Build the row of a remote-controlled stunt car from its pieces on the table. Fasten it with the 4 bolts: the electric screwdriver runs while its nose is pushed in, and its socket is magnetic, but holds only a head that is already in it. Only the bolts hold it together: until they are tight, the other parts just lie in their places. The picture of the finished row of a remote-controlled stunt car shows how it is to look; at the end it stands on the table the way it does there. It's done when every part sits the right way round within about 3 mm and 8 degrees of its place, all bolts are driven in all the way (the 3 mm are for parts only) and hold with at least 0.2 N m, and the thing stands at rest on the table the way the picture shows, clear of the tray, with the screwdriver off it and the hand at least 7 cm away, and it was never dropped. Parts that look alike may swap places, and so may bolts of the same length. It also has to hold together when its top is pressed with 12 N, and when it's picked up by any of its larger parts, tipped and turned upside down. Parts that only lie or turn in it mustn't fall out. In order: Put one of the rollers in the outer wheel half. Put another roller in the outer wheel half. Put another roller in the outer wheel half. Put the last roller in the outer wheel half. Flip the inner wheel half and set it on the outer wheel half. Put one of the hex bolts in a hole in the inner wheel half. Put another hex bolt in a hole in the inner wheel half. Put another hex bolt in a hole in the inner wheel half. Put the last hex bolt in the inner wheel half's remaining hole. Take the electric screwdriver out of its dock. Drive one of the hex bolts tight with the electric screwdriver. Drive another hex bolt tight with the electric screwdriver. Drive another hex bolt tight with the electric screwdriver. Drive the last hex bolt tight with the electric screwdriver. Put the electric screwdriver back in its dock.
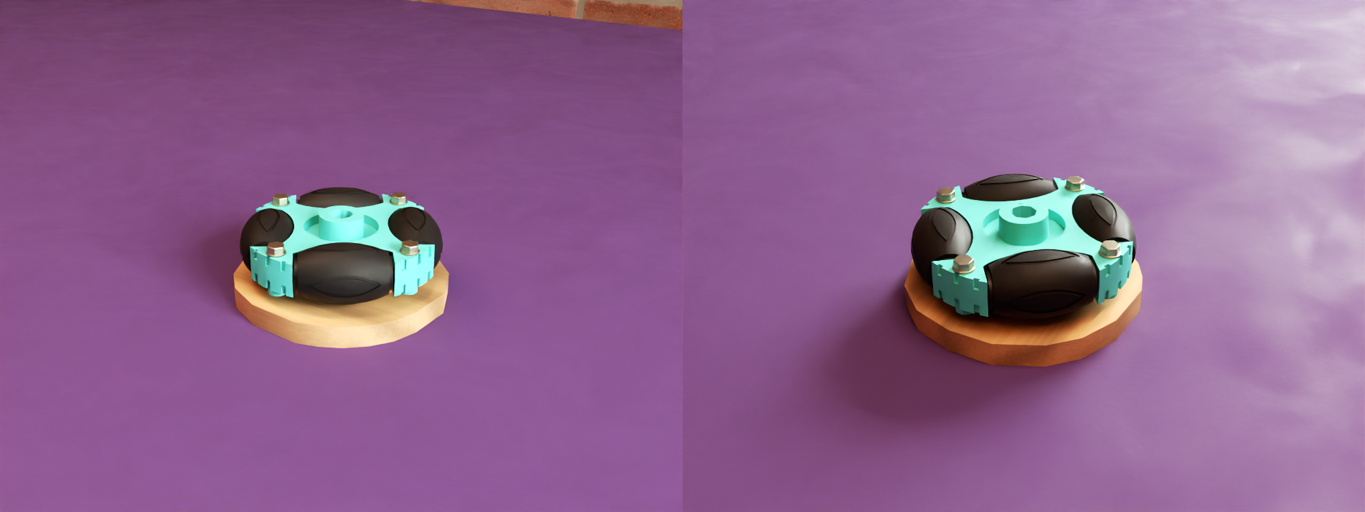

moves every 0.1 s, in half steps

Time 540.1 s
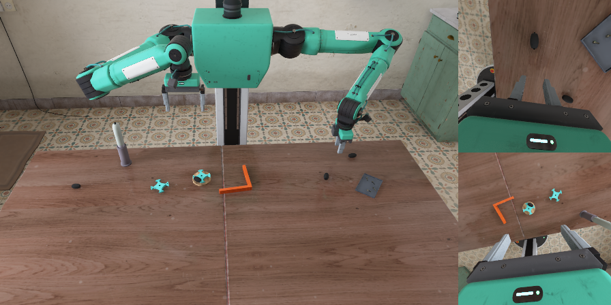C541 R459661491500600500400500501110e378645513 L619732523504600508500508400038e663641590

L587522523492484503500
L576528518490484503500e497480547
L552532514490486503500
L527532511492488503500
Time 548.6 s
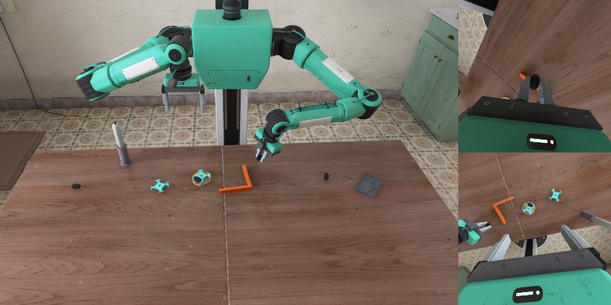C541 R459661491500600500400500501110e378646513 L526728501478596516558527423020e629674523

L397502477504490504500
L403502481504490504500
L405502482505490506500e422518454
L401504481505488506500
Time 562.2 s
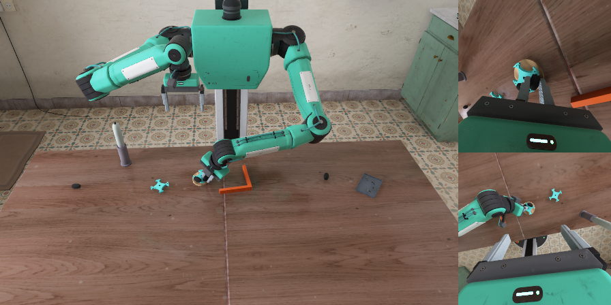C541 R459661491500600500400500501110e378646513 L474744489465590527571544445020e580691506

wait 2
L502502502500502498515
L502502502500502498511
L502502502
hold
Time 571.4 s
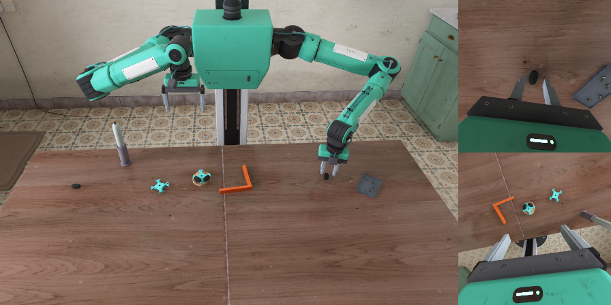C541 R459661491500600500400500501110e378646513 L600741494500600501598500478038e657660562

hold
hold
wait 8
L496502502500504500500
L494508503500510500500
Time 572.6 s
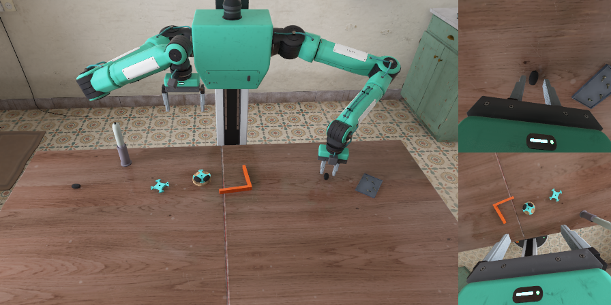C541 R459661491500600500400500501110e378646513 L599742494500600501597501476038e657660562

L492514503500514498500
L494514501
L498512502
L500510502
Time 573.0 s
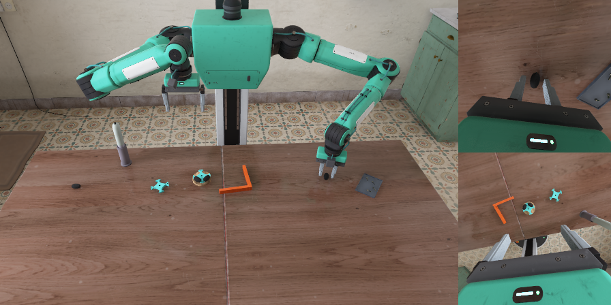C541 R459661491500600500400500501110e378646513 L599745494500600501596500471038e656661561

L500508502
L498504500
L500502500
hold
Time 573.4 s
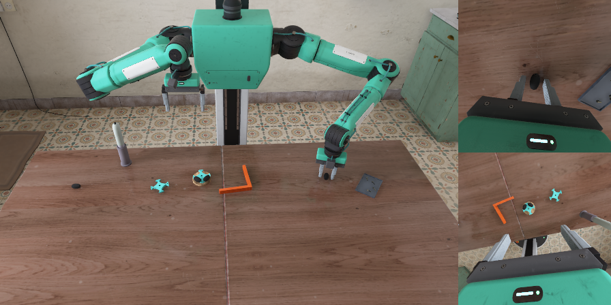C541 R459661491500600500400500501110e378646513 L599746493500600501596500471038e656662560

hold
L498498502498500500472
hold
hold
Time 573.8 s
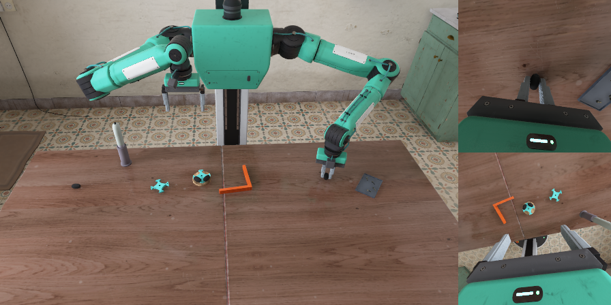C541 R459661491500600500400500501110e378646513 L599747494500600500596500471020e656662561

hold
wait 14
L500492502
L498478502
L494466501500496502500
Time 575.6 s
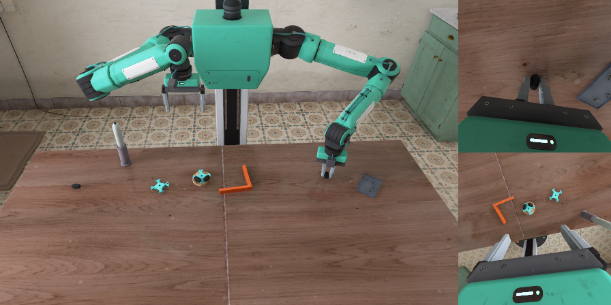C541 R459661491500600500400500501110e378646513 L599744494500600500596500472020e657661561

L486462500496486504500
L472462501493476507500
L448462502493470507500
L424464502493468509500e491504473
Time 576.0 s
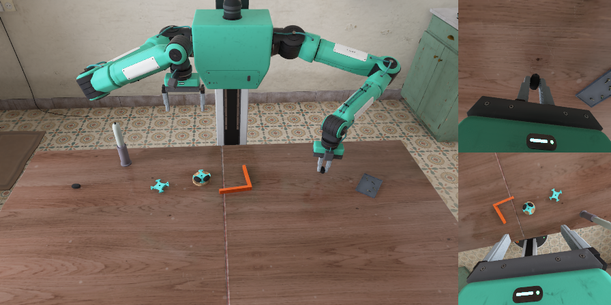C541 R459661492500600500400500501110e378646513 L591736493496600495599503489020e657660561

L406466502493470509500
L398470505493474509500
L394476510495476509500
L397480511495478509500
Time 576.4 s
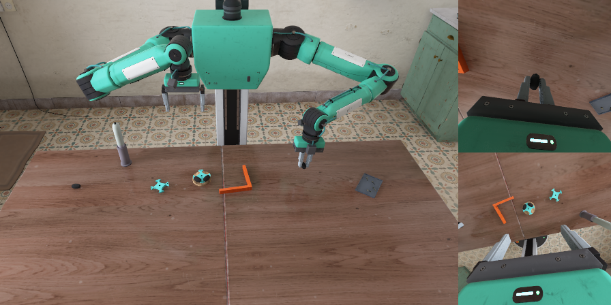C541 R459661491500600500400500501110e378646513 L570731494492599490599509508020e653664552

L398480507495478509500
L398482503497480508500
L396486505497480508500e446534428
L396488507497482506500
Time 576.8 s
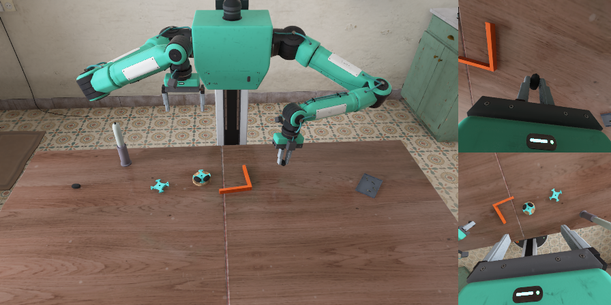C541 R459661491500600500400500501110e378646513 L549728495488598485596515522020e643671539

L394488510497482506500
L394488508497482508500
L396494505497482508500
L400498505497482508500
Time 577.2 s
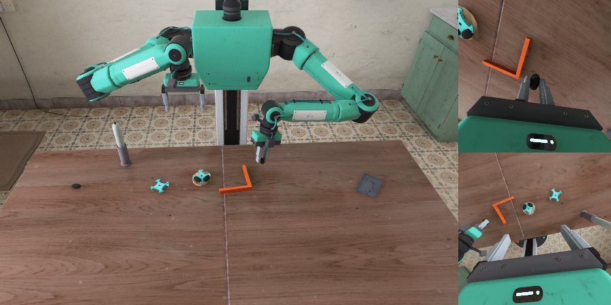C541 R459661491500600500400500501110e378646513 L530726496486597482592520533020e628680525

L402498505497480510500e418536453
L404498505497480510500
L402502503497482510500
L398508503497480510500
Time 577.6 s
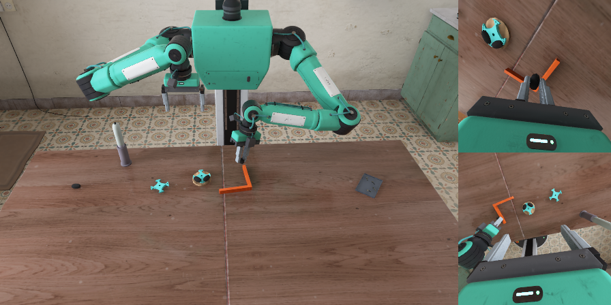C541 R459661491500600500400500501110e378646513 L506727497481596478584527546020e610688516

L400510503497478510500e407536474
L398512505495478513500
L400516505495476513500
L404524507498474514500
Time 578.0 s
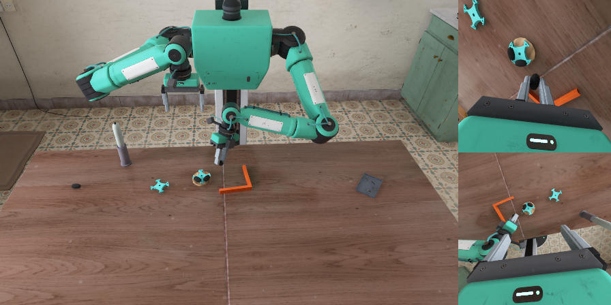C541 R459661491500600500400500501110e378646513 L485730497478594472572535560020e590696512

L414528505498470518500e427542512
L430532506498470518500
L458534505498476516500
L484532504497484512500
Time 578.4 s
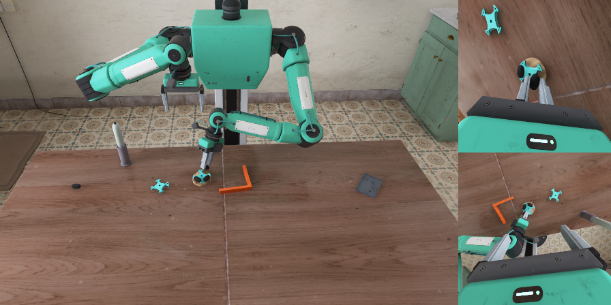C541 R459661491500600500400500501110e378646513 L472737498473591467555542572020e578705516

L500528500499492506500
L502520500
L502510500
hold
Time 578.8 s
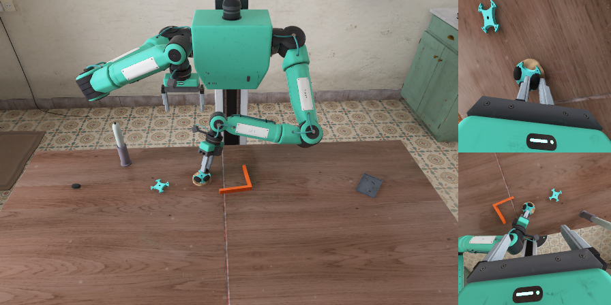C541 R459661491500600500400500501110e378646513 L472741498473590466553544573020e578708518

hold
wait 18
L502500502
L504502502
L504504502
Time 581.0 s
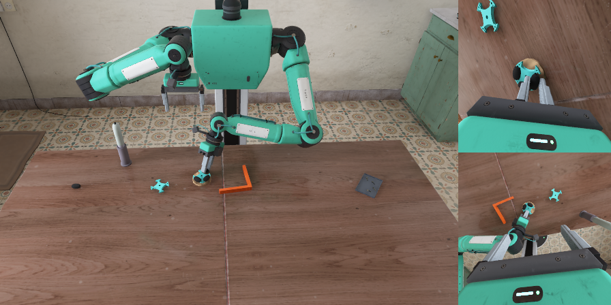C541 R459661491500600500400500501110e378646513 L472742498473590466553544573020e578708518

L502504502
L502504500
hold
L502500502
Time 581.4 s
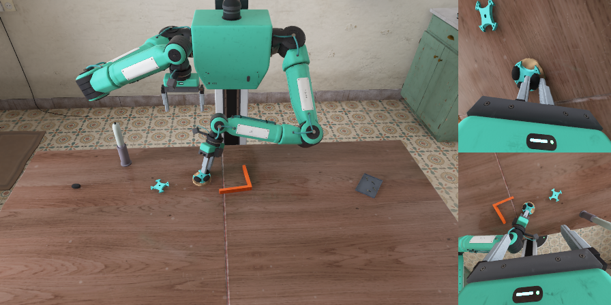C541 R459661491500600500400500501110e378646513 L472742498473590466553544573020e579708519

L500500502
L500502502
hold
L502500502
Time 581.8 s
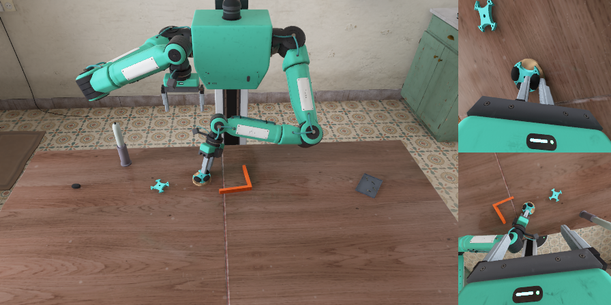C541 R459661491500600500400500501110e378646513 L472743498473590466553543573020e579709519

L502500502
L502502502e502496496
L502502502
L502502500
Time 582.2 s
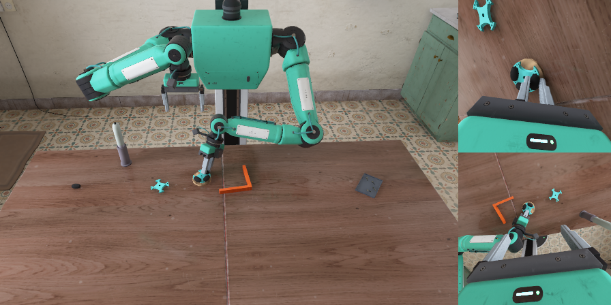C541 R459661491500600500400500501110e378646513 L472744498473590466553544573020e579708518

hold
hold
hold
hold
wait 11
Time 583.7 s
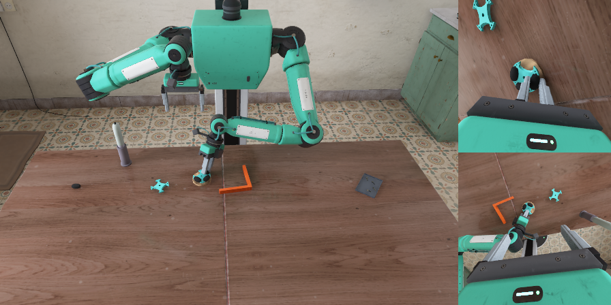C541 R459661491500600500400500501110e378646513 L472744498473590466553544573020e579708519

hold
hold
hold
hold
L500498502500498500515
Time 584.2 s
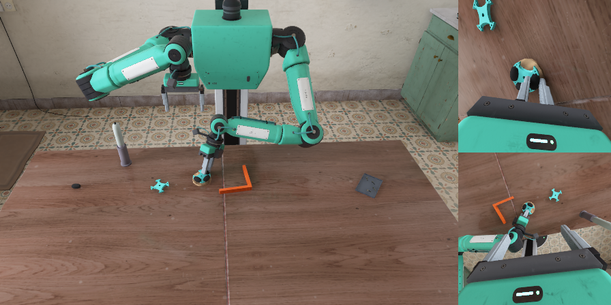C541 R459661491500600500400500501110e378646513 L472744498473590466553544573020e579708519

L500498502500498500511
L500498502
hold
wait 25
R500498502500500500460 L502498502
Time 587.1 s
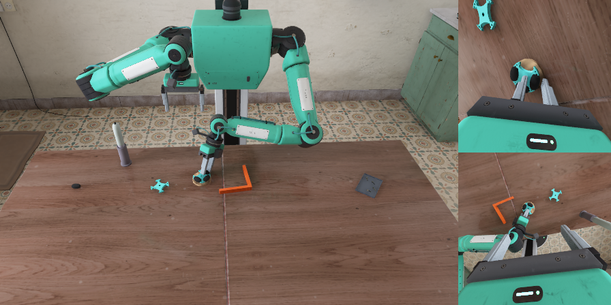C541 R459661491500600500400500501110e378646513 L472744498473590466553543573031e579709519

R492502501500504500460e487490509 L505488506
R480506500500510500460e470478521 L507476511
R460512498500516500460e452470540 L514460515504500498500e505484489
R441516498500522500469e440464555 L522450514507500493500
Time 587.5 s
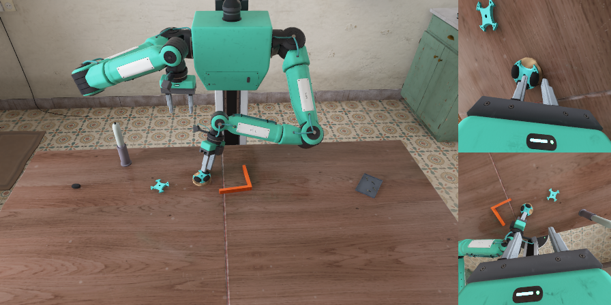C541 R454663491500600500400500507048e372642517 L474740499473591467553542574031e579708517

R423522498500526500500e430460572 L544442511511500491500e516468482
R413526500500530500500e428468580 L566442511515500488500
R409530496500532500500 L585448509517500488500
R411530492498530500500 L593454502515500488500
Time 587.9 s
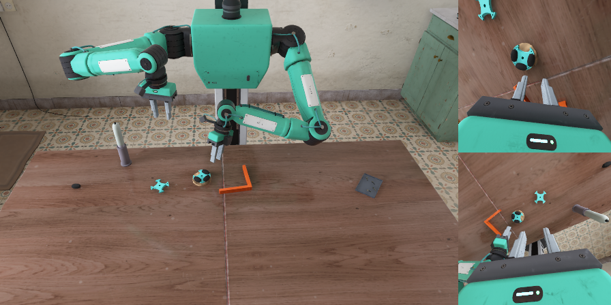C541 R439668490500600500403500525038e358636533 L483729501479594474555533577031e586701515

R409538494500528502500 L599470503513500489500
R405536494500528502500 L599472499511500491500
R407536494500528500500 L602476497511500491500e580472509
R413536494498528500500e469510562 L604478497511500491500
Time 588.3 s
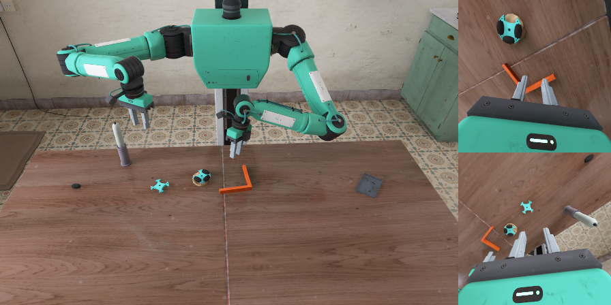C541 R419676488500600501411500545038e349641548 L503723501486598483557522579031e602696517

R415534491498528502500 L604480496511500491500
R413536494500528502500 L606484496511500491500
R413542496500526500500 L604490498513500491500e580462527
R411544494500526500500 L603486501511500491500e583440523
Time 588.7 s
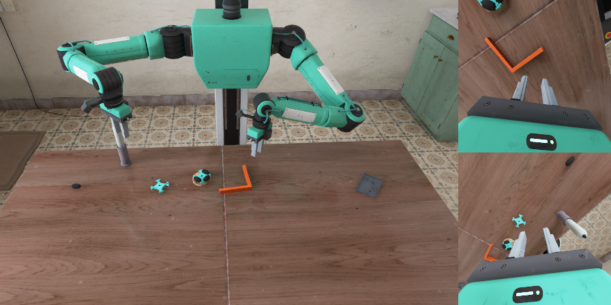C541 R398685486500600500423500563038e343643561 L527719500493599492559511580031e619688523

R411546492500528500500 L595488500511500491500
R417546493498528502500 L582490499511500491500
R419546493498528502500 L560496497507500493500
R419548493500528500500 L542496497506500495500
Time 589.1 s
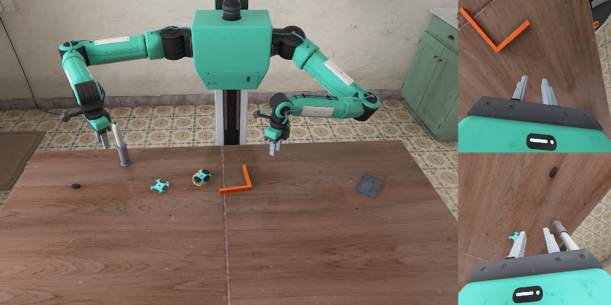C541 R380695484500600500437500578038e341645569 L544717499499600499559502581031e632680529

R419548493500528500500 L522498500
R421552495498530502500
R423556496498532502500
R425558496500532500500
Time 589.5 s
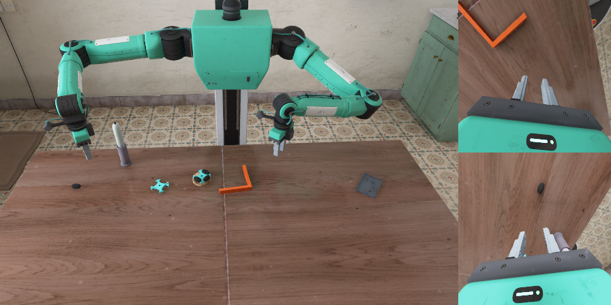C541 R363707483500600500455500589038e340646573 L547717499500600500559500581031e633679530

R429560496500532500500
R435564495498534502500
R441568492498536502500
R447574492498536500500e506510479
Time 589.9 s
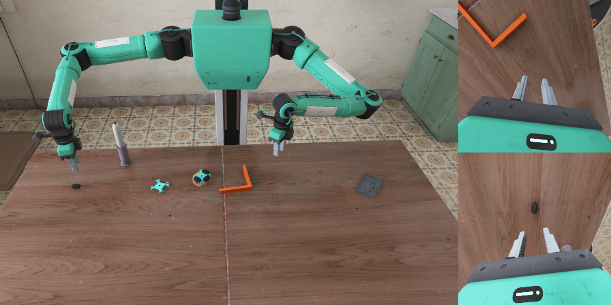C541 R348721481500600501479500598038e340648573 L547717499500600500559500581031e633679530

R459576494500536500500
R470576501500536502500
R484568504500530502500
R494548505498520500500
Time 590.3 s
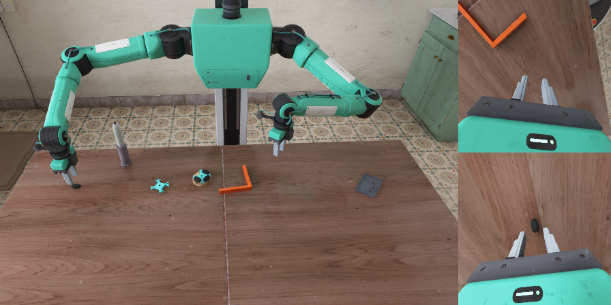C541 R341737481500600501504499600038e342651569 L547717499500600500559500581031e633678530

R500526504498510500500
hold
hold
hold
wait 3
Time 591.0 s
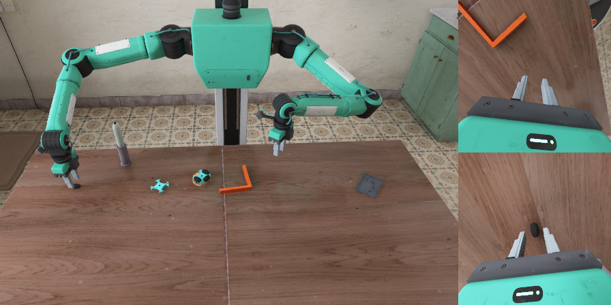C541 R341741481500600500508500600038e342652568 L547717499500600500559500581031e633678530

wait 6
R502498502
R504504502
R504512502
R504516502
R500516502
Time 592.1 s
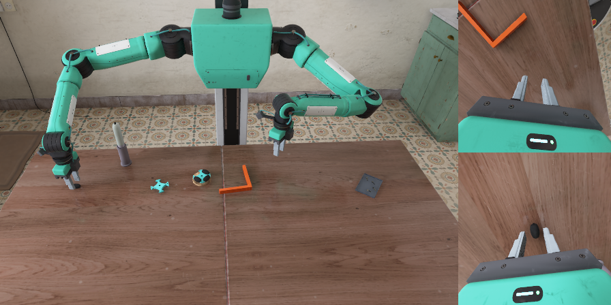C541 R341743481500600500508500600038e342653568 L547717499500600500559500581031e633678530

R500514502
R500510502
R502508502
R502504502
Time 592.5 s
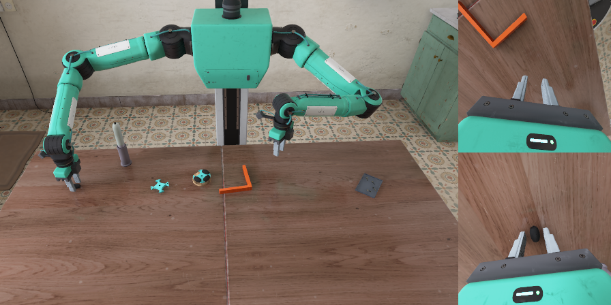C541 R341746481500600500508500600038e342654567 L547717499500600500559500581031e633678530

R502502502
R502500502500500500472
R502498502
hold
